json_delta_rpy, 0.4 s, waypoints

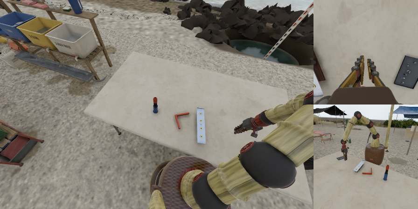R 448 -367 79, 4 6 -100, -18 -98 -7, 10. Base. Camera 45 197 962, 52 9 -85, 16 -99 0

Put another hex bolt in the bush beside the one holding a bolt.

{"arm": {"position": {"x": -72.1, "y": -149.5, "z": -20.2}, "rotation": {"roll": -2.8, "pitch": 2.2, "yaw": -17.4}}}
